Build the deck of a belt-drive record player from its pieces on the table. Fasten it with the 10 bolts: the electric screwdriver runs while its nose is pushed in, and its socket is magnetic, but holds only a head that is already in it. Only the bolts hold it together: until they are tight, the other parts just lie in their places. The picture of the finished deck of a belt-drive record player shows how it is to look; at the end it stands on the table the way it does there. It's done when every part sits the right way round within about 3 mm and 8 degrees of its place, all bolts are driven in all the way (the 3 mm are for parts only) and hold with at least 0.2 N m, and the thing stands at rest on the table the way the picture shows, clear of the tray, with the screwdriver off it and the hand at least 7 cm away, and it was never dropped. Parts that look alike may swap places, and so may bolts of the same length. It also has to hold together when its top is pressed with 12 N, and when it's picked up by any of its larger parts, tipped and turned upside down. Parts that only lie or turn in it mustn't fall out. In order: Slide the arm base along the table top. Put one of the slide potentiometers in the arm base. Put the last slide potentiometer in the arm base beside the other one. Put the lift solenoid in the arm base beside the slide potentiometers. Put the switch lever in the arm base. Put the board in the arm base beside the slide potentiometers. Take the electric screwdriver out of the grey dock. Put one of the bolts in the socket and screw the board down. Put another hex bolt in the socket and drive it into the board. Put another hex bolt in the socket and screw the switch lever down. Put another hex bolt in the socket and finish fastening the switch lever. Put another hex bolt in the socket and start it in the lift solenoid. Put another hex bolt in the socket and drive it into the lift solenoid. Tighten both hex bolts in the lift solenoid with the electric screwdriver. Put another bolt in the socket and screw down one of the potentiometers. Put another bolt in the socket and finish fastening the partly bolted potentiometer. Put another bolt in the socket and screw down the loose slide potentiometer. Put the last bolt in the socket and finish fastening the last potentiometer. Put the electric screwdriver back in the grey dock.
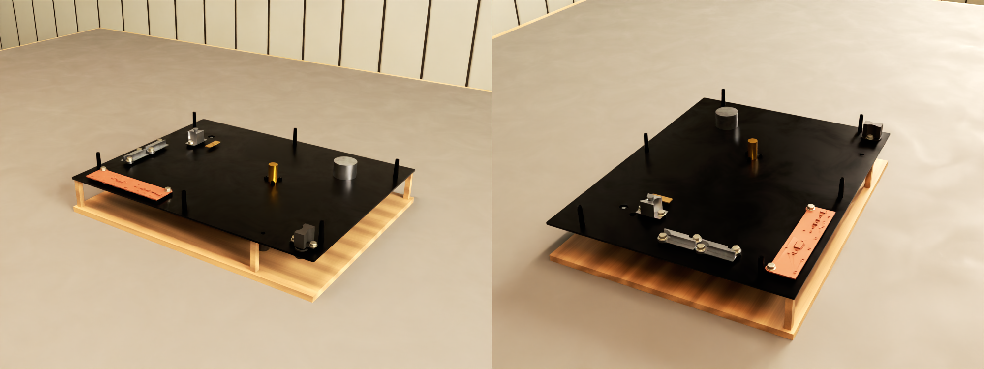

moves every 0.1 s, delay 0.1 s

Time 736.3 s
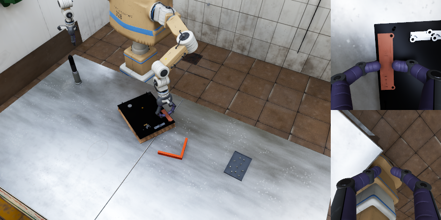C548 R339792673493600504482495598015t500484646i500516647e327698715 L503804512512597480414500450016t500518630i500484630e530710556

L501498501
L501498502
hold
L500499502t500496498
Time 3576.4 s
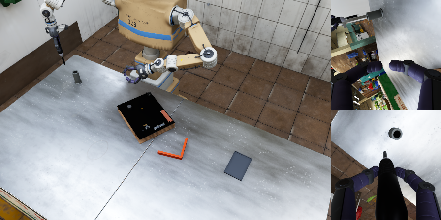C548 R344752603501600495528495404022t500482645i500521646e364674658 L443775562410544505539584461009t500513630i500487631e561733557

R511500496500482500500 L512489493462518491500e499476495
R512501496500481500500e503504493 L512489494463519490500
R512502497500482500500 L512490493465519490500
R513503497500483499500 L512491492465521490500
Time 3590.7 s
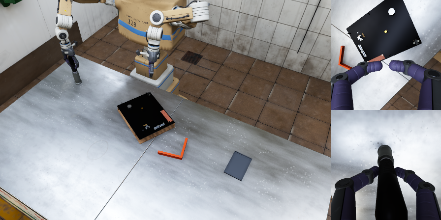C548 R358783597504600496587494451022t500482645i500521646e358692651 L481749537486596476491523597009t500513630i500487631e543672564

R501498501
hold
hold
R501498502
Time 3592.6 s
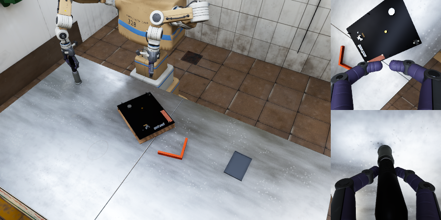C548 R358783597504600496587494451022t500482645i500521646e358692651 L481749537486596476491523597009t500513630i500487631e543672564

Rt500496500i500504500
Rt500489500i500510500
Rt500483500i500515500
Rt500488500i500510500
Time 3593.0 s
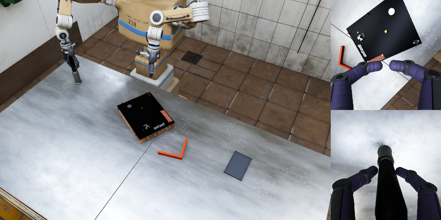C548 R358782598504600496587494451039t500473646i500528647e358692651 L481749537486596476491523597009t500513630i500487631e543672564

hold
R501499501
hold
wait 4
R501495502
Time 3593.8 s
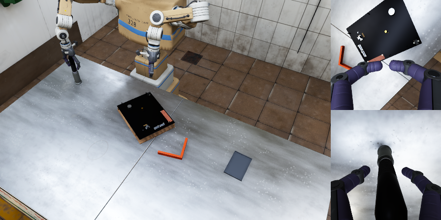C548 R358782597504600496587494451055t500464646i500536647e358692651 L481749537486596476491523597009t500513630i500487631e543672564

R501489503
R503483510t500497500i500502500
R507480519
R510481526t500496500i500504500
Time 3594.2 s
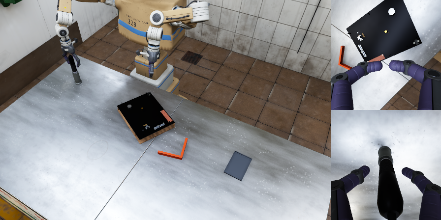C548 R359777601504600496587494451058t500462646i500537647e356688655 L481749537486596476491523597009t500513630i500487631e543672564

R512483529
R511487525t500497500i500503500
R509491518
R506495511
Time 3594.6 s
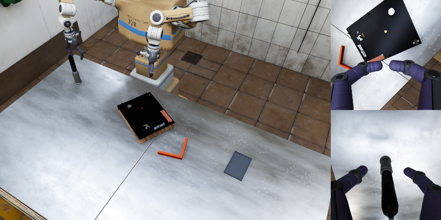C548 R364771611504600496587494451065t500459646i500540647e353685664 L481749537486596476491523597009t500513630i500487631e543672564

hold
hold
R501499501
hold
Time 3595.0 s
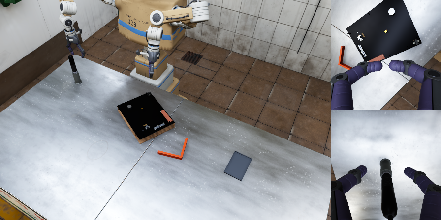C548 R364771612504600496587494451065t500458646i500540646e353685665 L481749537486596476491523597009t500513630i500487631e543672564

hold
hold
hold
hold
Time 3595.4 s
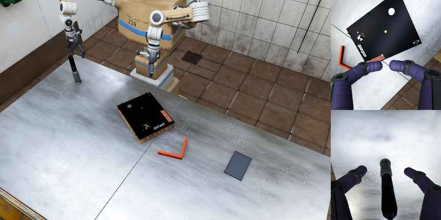C548 R364771612504600496587494451065t500458646i500540646e353685665 L481749537486596476491523597009t500513630i500487631e543672564

hold
hold
hold
hold
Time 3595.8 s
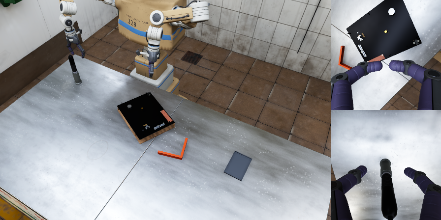C548 R364771612504600496587494451065t500458646i500540646e353685665 L481749537486596476491523597009t500513630i500487631e543672564

done
